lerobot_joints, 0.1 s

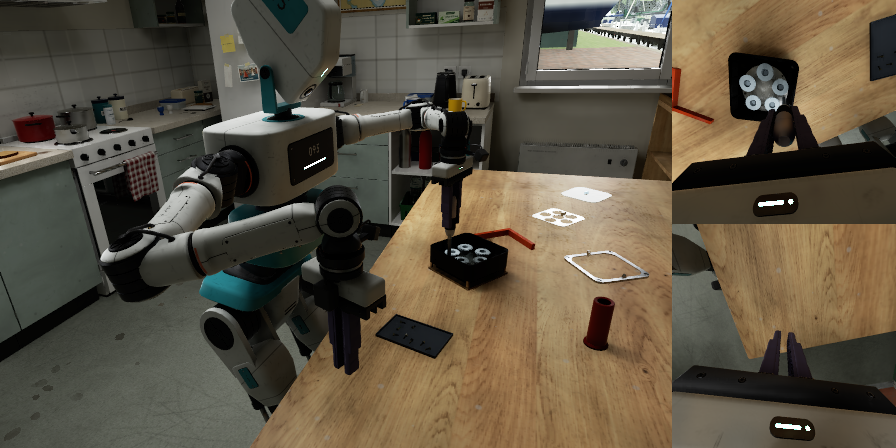R joints 70 71 -58 105 -93 104 -43, 420 -391 162, 0 0 -100, 97 -26 0, 12. L joints 94 53 -87 113 94 -95 45, 420 232 164, 1 1 -100, -26 -97 -1, 29. Torso joints 315. Base. Camera 705 -909 650, -45 80 -39, 88 47 -5
{"right_j1.pos": 70.2, "right_j2.pos": 71.1, "right_j3.pos": -58.5, "right_j4.pos": 105.1, "right_j5.pos": -92.6, "right_j6.pos": 103.9, "right_j7.pos": -43.1, "right_grip.pos": 10, "left_j1.pos": 93.9, "left_j2.pos": 53.5, "left_j3.pos": -86.6, "left_j4.pos": 112.9, "left_j5.pos": 93.9, "left_j6.pos": -95.2, "left_j7.pos": 44.7, "left_grip.pos": 23, "t1.pos": 314.5, "forward.pos": 0.0, "left.pos": 0.0, "turn_left.pos": 0.0}

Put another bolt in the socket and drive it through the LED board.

{"right_j1.pos": 70.3, "right_j2.pos": 71.0, "right_j3.pos": -58.5, "right_j4.pos": 105.0, "right_j5.pos": -92.6, "right_j6.pos": 103.9, "right_j7.pos": -43.1, "right_grip.pos": 10, "left_j1.pos": 93.5, "left_j2.pos": 53.5, "left_j3.pos": -86.9, "left_j4.pos": 113.0, "left_j5.pos": 93.6, "left_j6.pos": -94.8, "left_j7.pos": 44.4, "left_grip.pos": 0, "t1.pos": 314.3, "forward.pos": 0.0, "left.pos": 0.0, "turn_left.pos": 0.0}
